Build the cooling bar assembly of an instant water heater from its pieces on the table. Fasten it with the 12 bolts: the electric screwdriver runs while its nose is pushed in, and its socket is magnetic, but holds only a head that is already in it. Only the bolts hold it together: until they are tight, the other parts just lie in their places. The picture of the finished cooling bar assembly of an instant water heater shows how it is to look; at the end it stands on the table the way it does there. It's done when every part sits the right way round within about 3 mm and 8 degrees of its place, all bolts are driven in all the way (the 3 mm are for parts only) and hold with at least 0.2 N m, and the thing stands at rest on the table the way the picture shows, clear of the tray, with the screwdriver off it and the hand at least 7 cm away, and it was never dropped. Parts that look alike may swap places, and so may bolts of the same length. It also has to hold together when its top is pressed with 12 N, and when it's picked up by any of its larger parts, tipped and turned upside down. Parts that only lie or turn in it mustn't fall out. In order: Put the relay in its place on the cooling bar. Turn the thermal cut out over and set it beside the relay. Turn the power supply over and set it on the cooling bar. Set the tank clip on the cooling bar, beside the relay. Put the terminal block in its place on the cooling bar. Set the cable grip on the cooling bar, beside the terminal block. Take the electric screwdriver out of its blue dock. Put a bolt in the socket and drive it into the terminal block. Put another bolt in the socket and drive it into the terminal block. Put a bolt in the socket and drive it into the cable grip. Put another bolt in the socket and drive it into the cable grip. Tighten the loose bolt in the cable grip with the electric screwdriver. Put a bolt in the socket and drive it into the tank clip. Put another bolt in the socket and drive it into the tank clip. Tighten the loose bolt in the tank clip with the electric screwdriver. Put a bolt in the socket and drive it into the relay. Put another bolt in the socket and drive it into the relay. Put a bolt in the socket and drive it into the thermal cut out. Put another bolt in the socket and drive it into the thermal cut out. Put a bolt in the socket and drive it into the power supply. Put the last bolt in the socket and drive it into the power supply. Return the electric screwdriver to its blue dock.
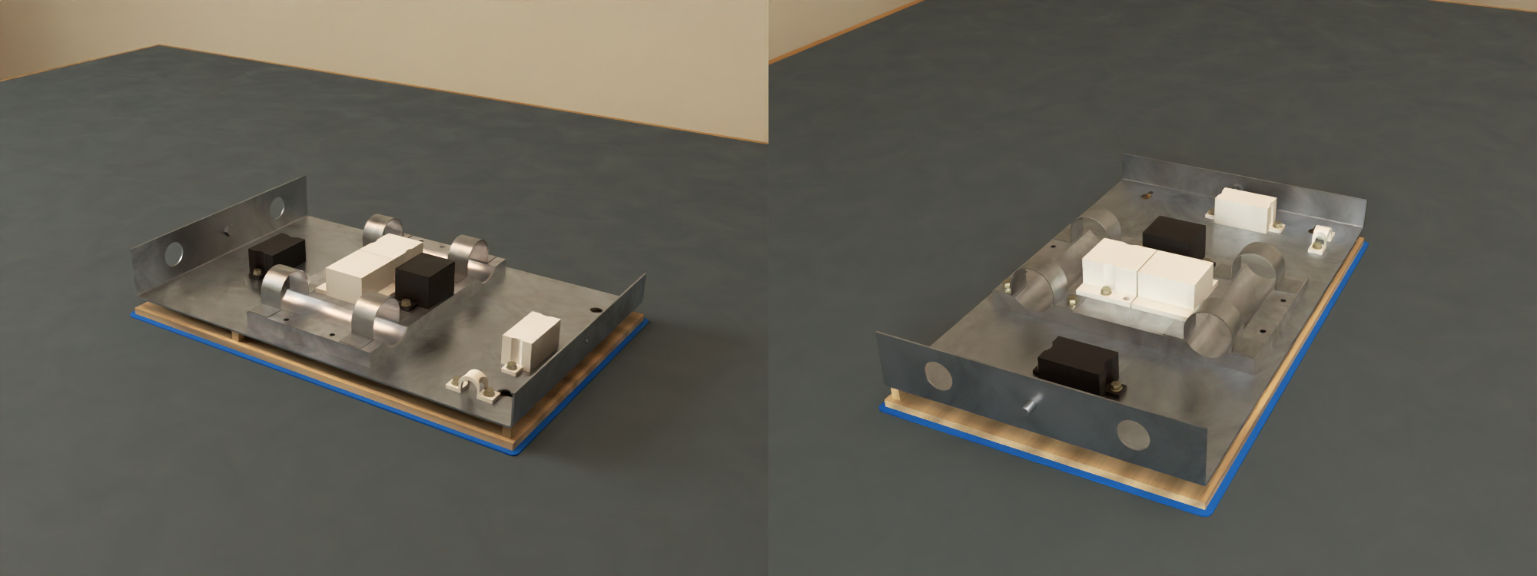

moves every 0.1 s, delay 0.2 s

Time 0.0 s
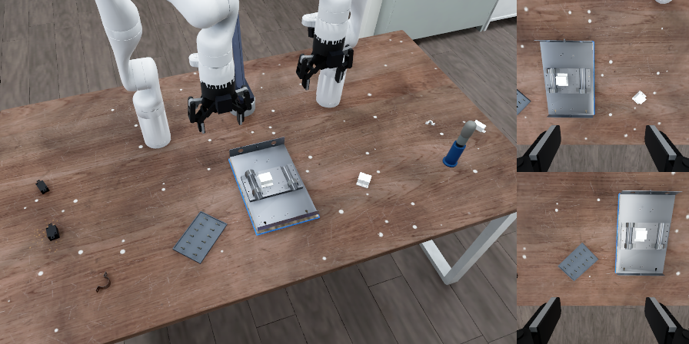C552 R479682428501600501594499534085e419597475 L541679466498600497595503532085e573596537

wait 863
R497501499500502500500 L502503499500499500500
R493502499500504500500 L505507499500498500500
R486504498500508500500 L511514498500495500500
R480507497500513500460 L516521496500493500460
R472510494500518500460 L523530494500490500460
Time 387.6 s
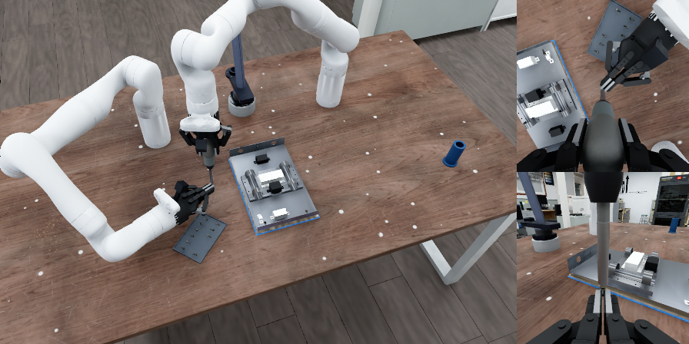C552 R468749432568517571573498431002e360690409 L470711430503600502400503502034e507633501

R500499500 L500500500
L500500501
L499500502
L498501501
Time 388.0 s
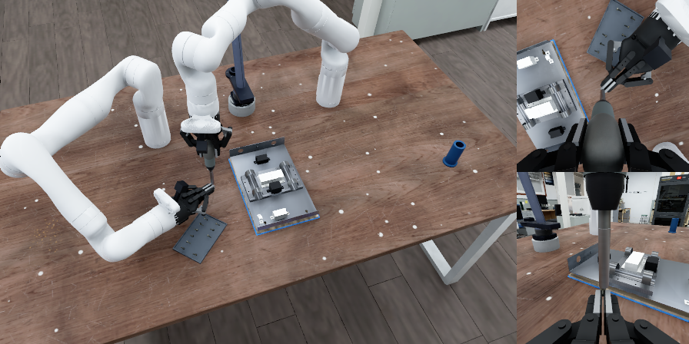C552 R468749432568517571573498431002e360690409 L470711430503600502400503502034e507633501

L498501500
L499500498
L500500498500497501500
L501500499500491501500
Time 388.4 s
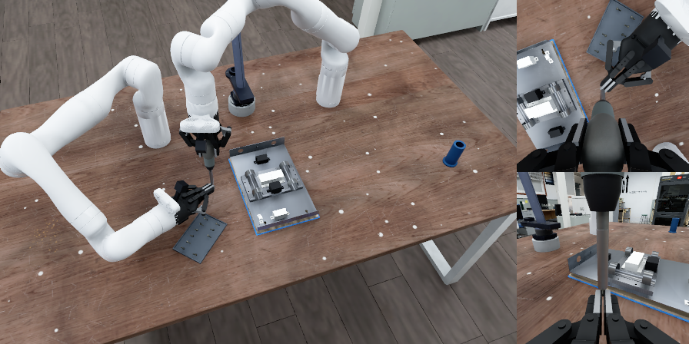C552 R468749432568517571573498431002e360690409 L470711431504600502400504502034e507633501

L501500501500484500500
L500500501500478500500
L500501500500475500500
L500500500500474500500
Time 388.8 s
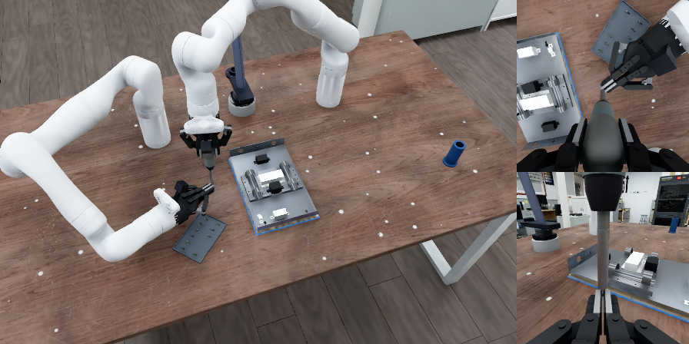C552 R468749432568517571573498431001e360690409 L471711431503600503401503485034e507633501

L500501500500474500500
L500500500500473500500
L500500500500473500500
L500501500500474500500e493504504
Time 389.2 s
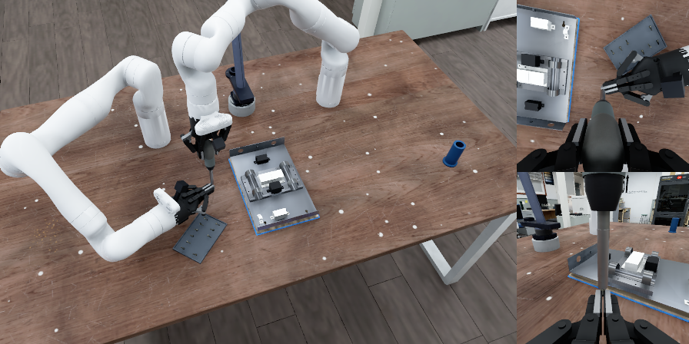C552 R468749432568517571573498431001e360690409 L471711432501600503414503449034e505634502

L499501500500474500500
L499501500500474500500
L499501500500474500500
L500501500500474500500
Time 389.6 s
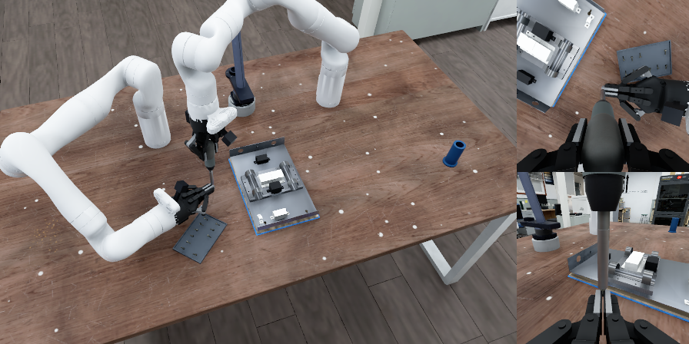C552 R468749432568518571573498431001e360690409 L471711433500600504444503417034e503635503

L500501500500473500500
L499500500500473500500
L499500500500474500500
L500500500500474501500
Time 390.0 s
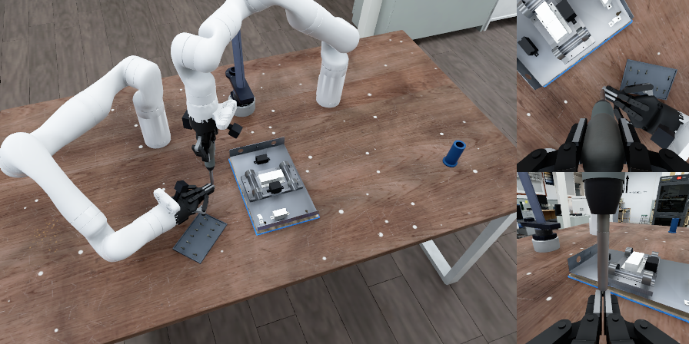C552 R468748432568517571573498431002e360690409 L471712434499600503476503403034e502636504

L500500500500480501500
L500500500500490500500
hold
L500500500
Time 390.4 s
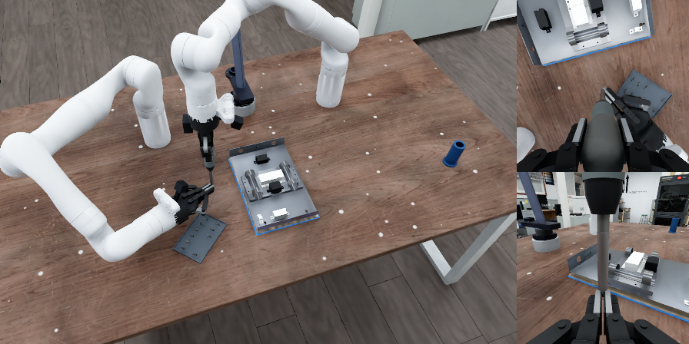C552 R468748432568517571573498431001e360690409 L470712435498600503508503400034e500637504

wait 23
R500500500500500500514
R500500500500500500504
hold
hold
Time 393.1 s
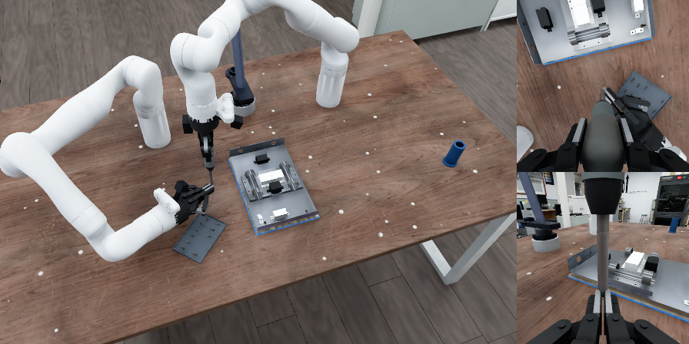C552 R468749432568517571573498431002e360690409 L470712435498600503509503400034e500637504

hold
R499500499 L500498500
R498500497 L501496500
R496500495 L501494500
R494499494 L501492499
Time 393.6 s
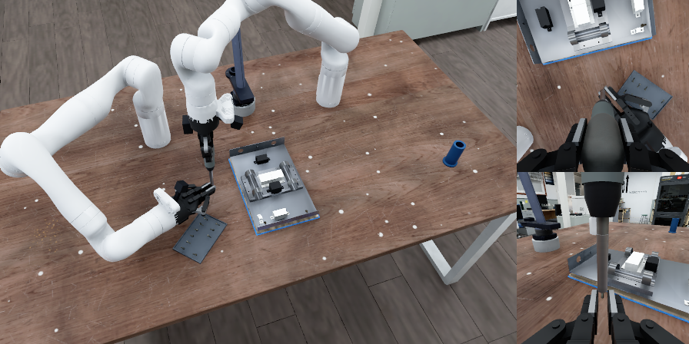C552 R468748432568517571573498431010e360690409 L470712435498600503508503400034e500637504

R493498492500501502500 L506492497
R493498489499501506500 L512493495
R495500488499502511500 L521496492
R497503488498504517503 L528500489e507494498
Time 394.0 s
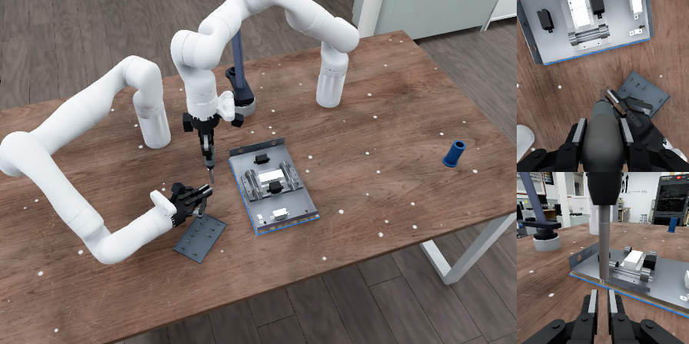C552 R466748429568518571572499431010e359689409 L471710434498600503508503400034e501637504

R500505488497506523503 L537505485
R502506487496508528503 L542509483
R503507489496510530503 L545512483
R503507489495513531503 L545514483
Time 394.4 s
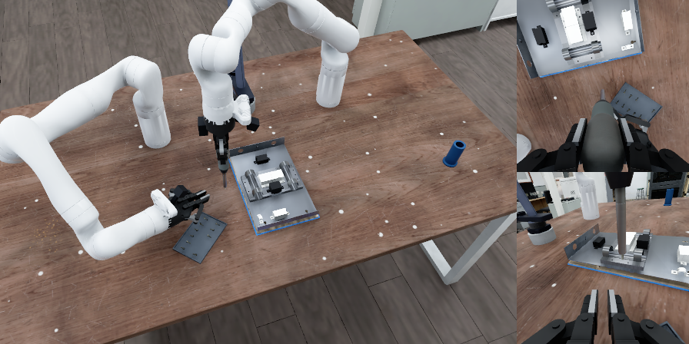C552 R465750424566535566567514427010e364674410 L482710430498600503508503400034e505634502

R503507489494514530503 L543515484
R503507489493515529497 L539513485
R502507489492516527500e556442522 L532511487
R502506489491517526500e570443528 L527510489
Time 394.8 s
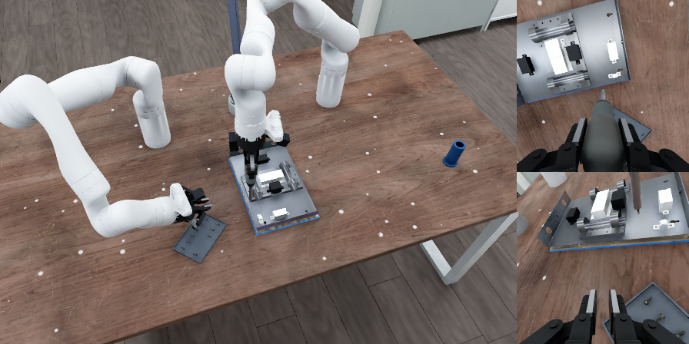C552 R467754419554565553542534416013e379648414 L501716422498600503508503400034e510632498

R502506489490518524500e574450532 L519508492
R503505490490517522500e570461533 L512505495500500499500
R502505491490517519500e567470533 L506502497
R502505492489516517500e563477534 L504501498
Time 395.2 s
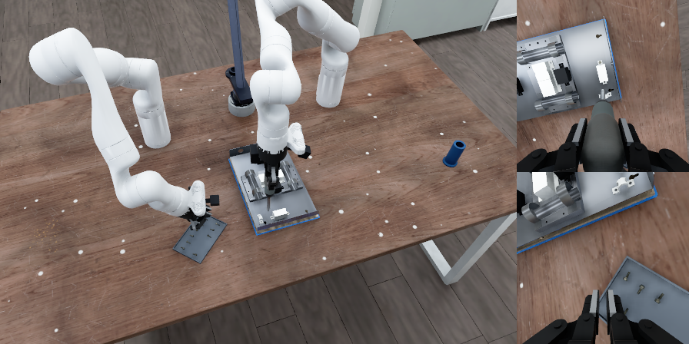C552 R468759413535587534506534406008e406627424 L513721418498600503508503400034e514633493

R501505492489515516500e560484533 L502500499
R502504493490514515500e557490532 L500499500499500500500
R502504494490514514500
R502504495490512512500
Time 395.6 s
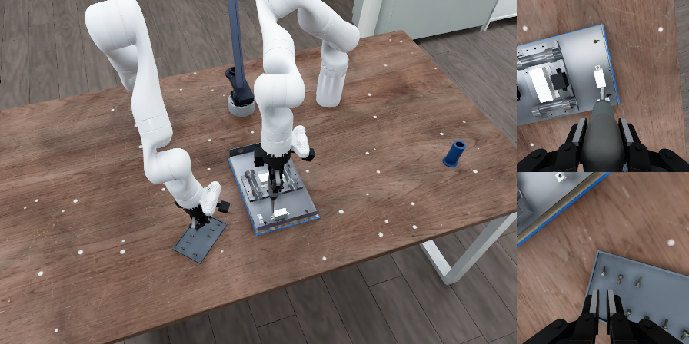C552 R468762409517597514476518405008e432617436 L515722417499600503509503400034e515633492

R501503497493509508500
R500503499496505505500
R500502500498502503500
hold
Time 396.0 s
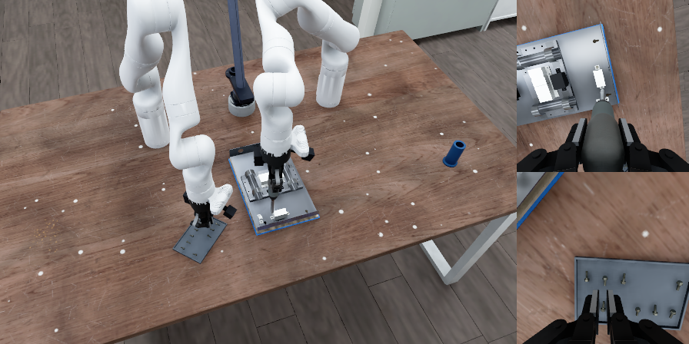C552 R468763405503600501457502410008e449615446 L514722417499600503508503400034e514633493

hold
hold
hold
hold
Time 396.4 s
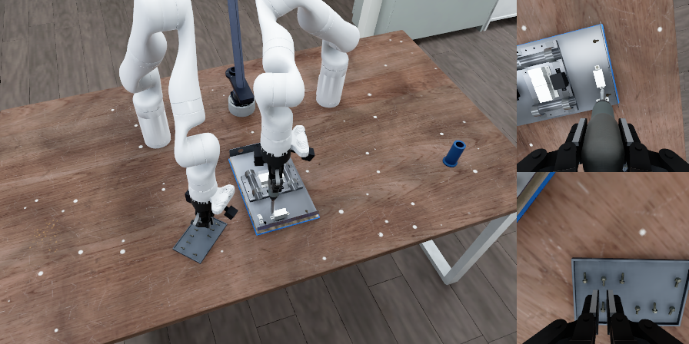C552 R468763405501600499456499410008e451616448 L514722417499600503508503400034e514633493

hold
hold
hold
hold
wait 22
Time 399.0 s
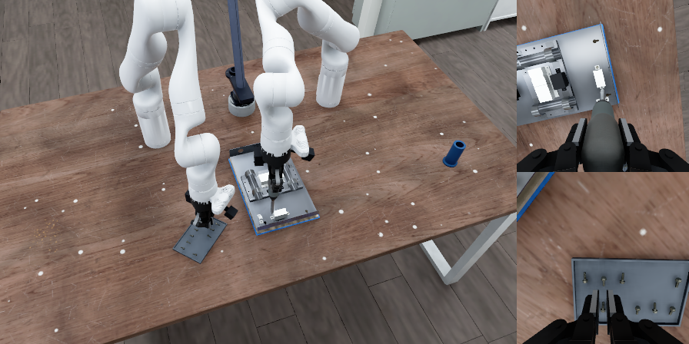C552 R468763405501600499456499410008e451616447 L514722417499600503508503400034e514633493

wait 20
L500500500
L500502501
L500504502
L500508502
L500509501
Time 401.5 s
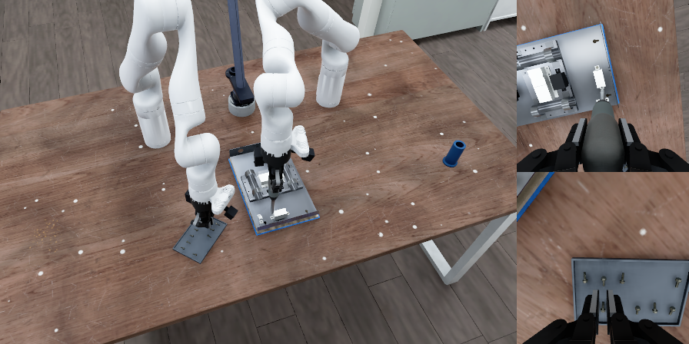C552 R468763405501600499456499410008e451616447 L515722417499600502508503400034e514633493

L500510501
L500507501
L500505500
L500503500
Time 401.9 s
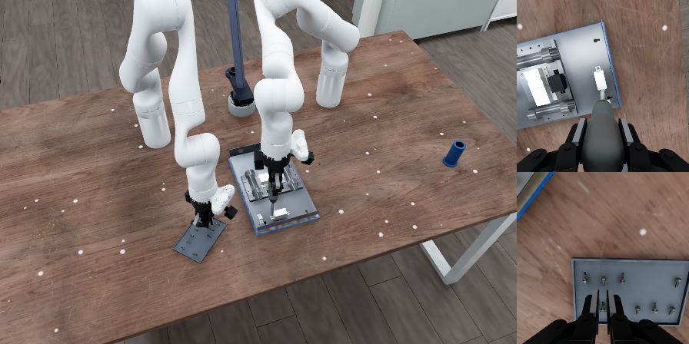C552 R468763405501600499456499410008e451616447 L515726418499600503508503400034e513634493

L500504500
L500501499e497504499
L500503500
hold
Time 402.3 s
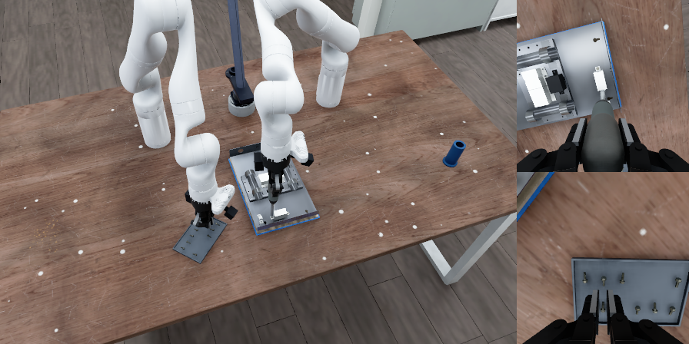C552 R468763405501600499456499410008e451616447 L515728417499600503508503400034e513634493

hold
L500499500
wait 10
L500500499
L500501499
L500502500
